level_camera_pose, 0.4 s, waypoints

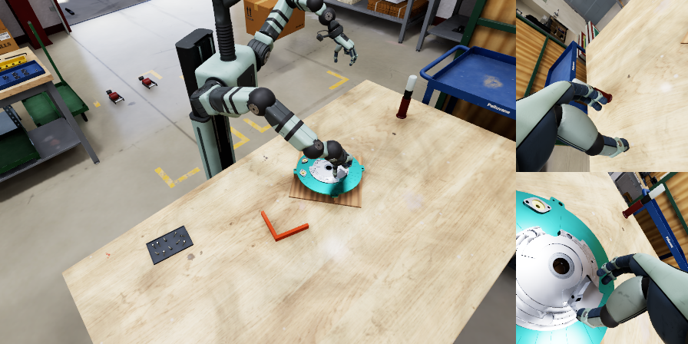R 255 901 854, 2 100 -1, 69 -1 72, 51, tips 13 8 104, 20 73 105, 5 70 105, -8 34 55. L 331 702 1326, 0 100 1, -89 0 46, 55, tips 13 -5 105, 20 -73 105, 6 -73 105, -9 -34 55. Base. Camera 983, -5 72 69, 100 7 0
R564725464502600499569499572051t500500500i500500500m500500500r500500500 L583676582500600501411500546055t500500500i500500500m500500500r500500500 B500500500

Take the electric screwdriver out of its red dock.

R559702460502600499569499572050i500497500 L583675582500600501411500546056t500499500i500499500m500499500
